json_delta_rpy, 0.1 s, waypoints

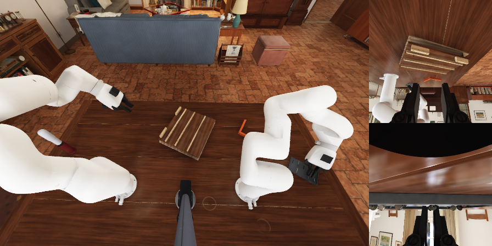R 149 -699 31, -67 36 -65, -48 -88 0, 7. L 414 328 250, 0 -64 -77, 100 0 0, 30. Camera -87 2 799, 59 2 -81, 3 -100 0

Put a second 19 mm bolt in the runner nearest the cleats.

{"right": {"position": {"x": 7.0, "y": 4.9, "z": 20.8}, "rotation": {"roll": 0.1, "pitch": -0.1, "yaw": 0.5}}, "left": {"position": {"x": -0.2, "y": 0.0, "z": -0.1}, "rotation": {"roll": 0.2, "pitch": 0.0, "yaw": -0.1}, "grip": 0.34}}
